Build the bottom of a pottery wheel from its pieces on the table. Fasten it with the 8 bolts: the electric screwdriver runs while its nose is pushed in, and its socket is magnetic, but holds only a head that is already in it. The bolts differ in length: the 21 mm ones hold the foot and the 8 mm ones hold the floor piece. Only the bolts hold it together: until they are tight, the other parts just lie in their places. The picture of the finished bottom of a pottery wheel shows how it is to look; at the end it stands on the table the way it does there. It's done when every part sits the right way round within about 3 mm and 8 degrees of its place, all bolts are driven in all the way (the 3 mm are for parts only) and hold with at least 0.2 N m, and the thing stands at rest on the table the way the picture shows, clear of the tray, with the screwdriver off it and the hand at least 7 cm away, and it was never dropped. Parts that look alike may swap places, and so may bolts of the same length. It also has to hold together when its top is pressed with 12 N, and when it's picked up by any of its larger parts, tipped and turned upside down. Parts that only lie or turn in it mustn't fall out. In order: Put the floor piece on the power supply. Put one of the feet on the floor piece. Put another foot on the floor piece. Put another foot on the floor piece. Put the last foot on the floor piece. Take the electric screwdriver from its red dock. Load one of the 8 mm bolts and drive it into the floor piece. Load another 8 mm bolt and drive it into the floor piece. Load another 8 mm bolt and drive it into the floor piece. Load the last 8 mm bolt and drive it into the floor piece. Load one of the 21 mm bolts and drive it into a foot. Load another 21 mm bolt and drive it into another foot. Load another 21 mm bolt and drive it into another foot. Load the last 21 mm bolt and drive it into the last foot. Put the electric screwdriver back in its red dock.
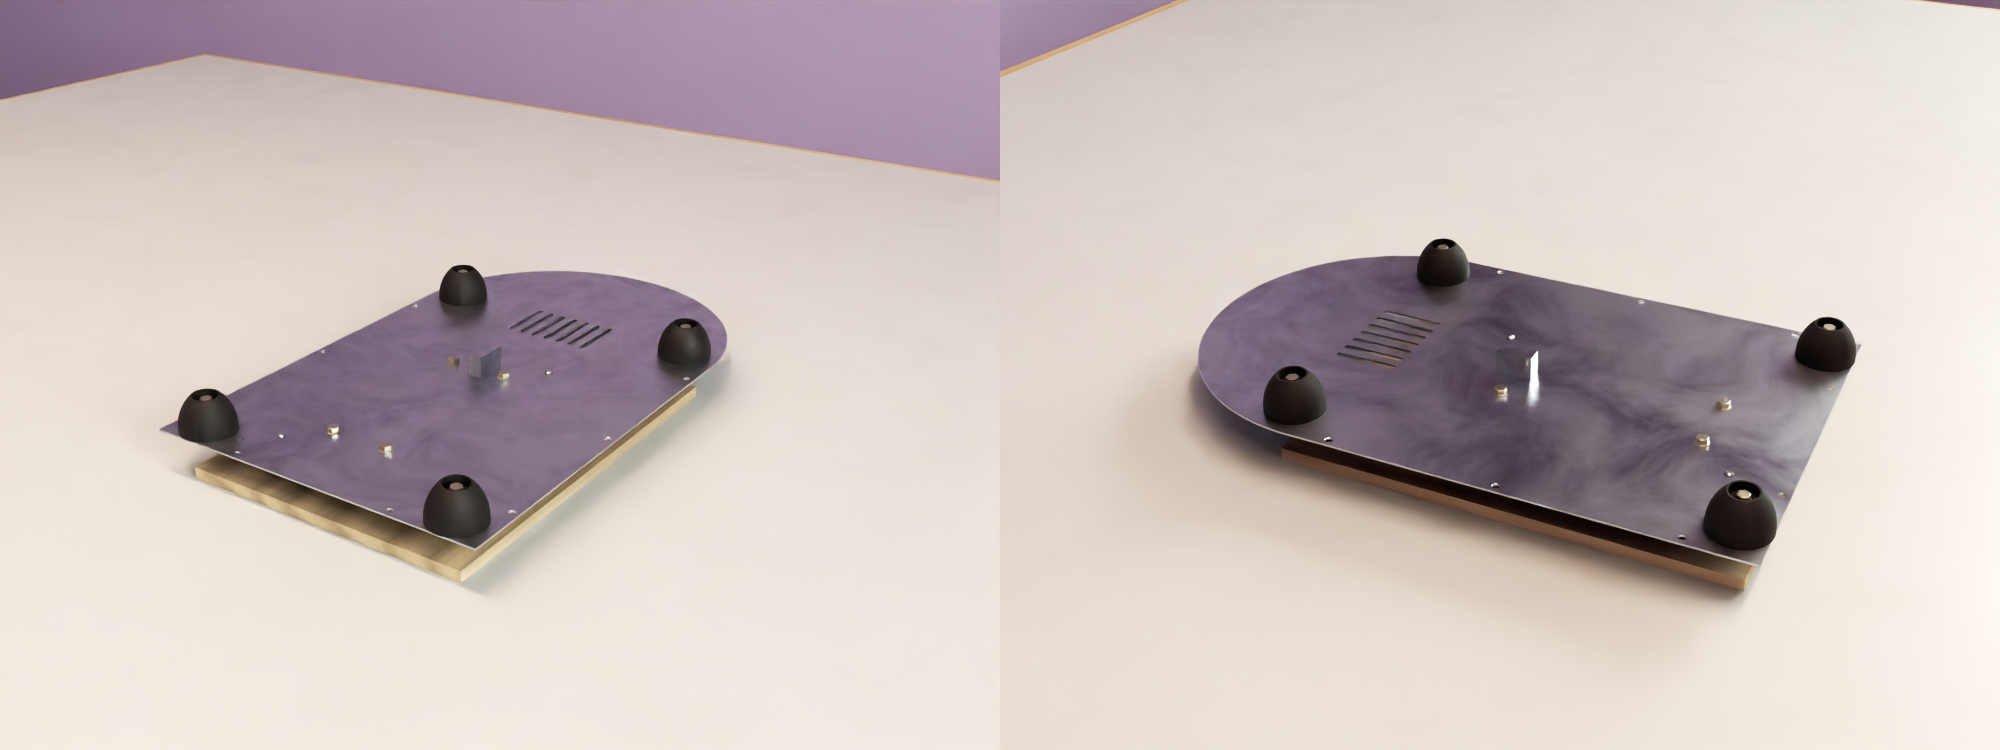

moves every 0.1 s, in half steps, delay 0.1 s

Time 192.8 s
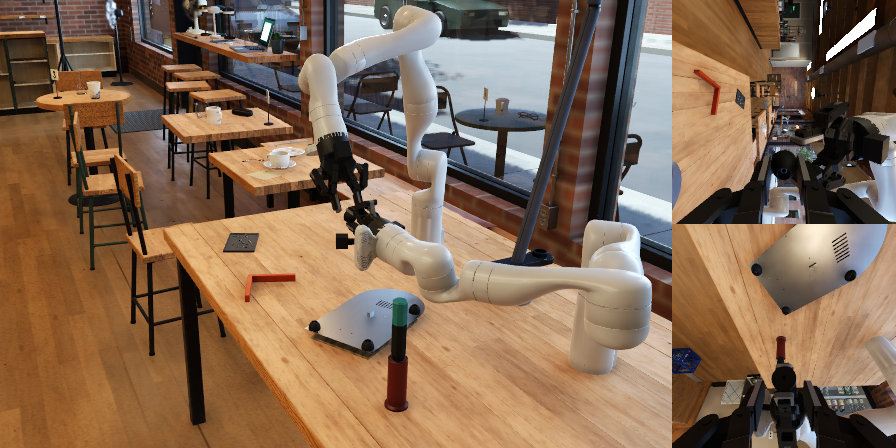C521 R503624605522580444593501537042e547537692 L506629599457500590500400500026e601621478

R454496585507486512500
R451518589507484512500
R450532591507484512500 L506506494497500499500
R452536593507486512500 L516514488493500497500
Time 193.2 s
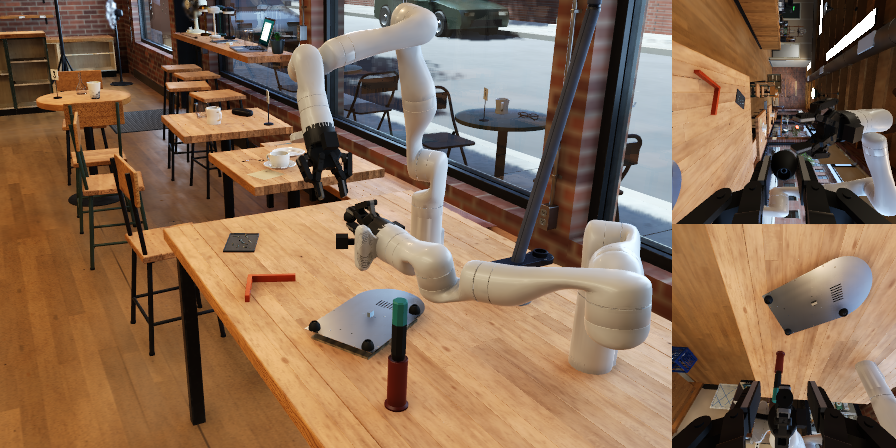C521 R494624624520584450588507546050e546535697 L506629599457500590500400500026e601621478

R452538590507486512500 L518530503483500492500
R452538590507486512500 L515544533470500486500
R453536588509484511500 L511556556459500478500
R453536588509484511500e475508494 L508562563452500475500
